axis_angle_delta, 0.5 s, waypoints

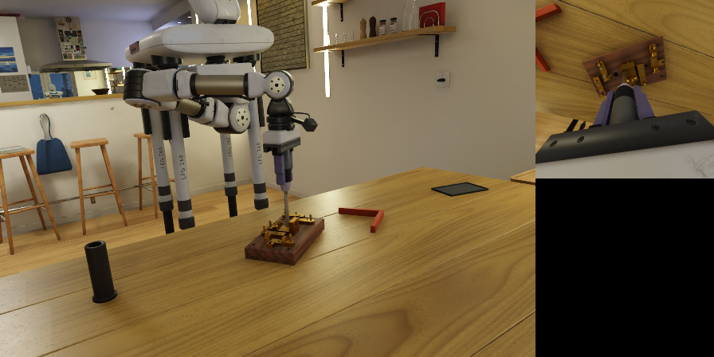R 650 -65 169, -1 0 -100, 50 -86 0, 31. Base. Camera 1426 -564 399, -84 49 -24, 52 85 -7

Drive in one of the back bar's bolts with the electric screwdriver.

position: 0.0 0.0 -0.5; rotation: 0.29 -0.92 0.25 0.2; gripper: 0.0
base: 0.0 0.0 0.0
